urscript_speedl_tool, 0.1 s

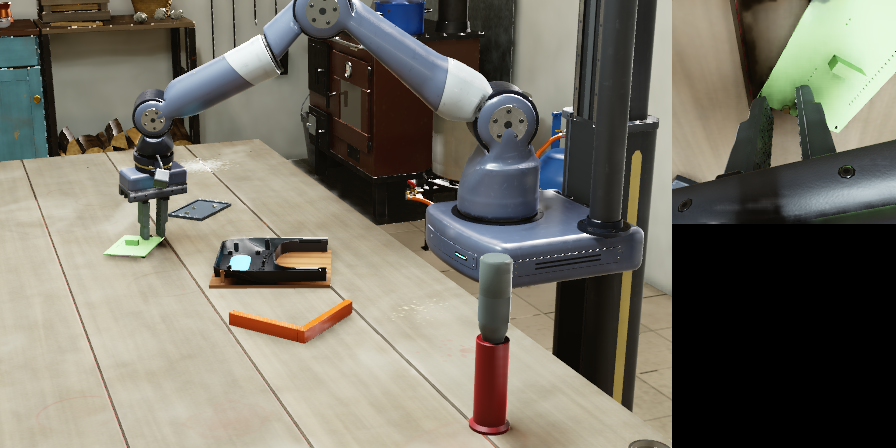R -333 582 1800, -9 99 12, -82 0 -57, 20. Base. Camera 604, 0 30 95, 100 1 0

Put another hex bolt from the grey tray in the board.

speedl(in_tool([-0.004, 0.000, -0.030, 0.00, 0.00, 0.00]), a=5)
rq_move(208)
set_base([0.000, 0.000, 0.00])
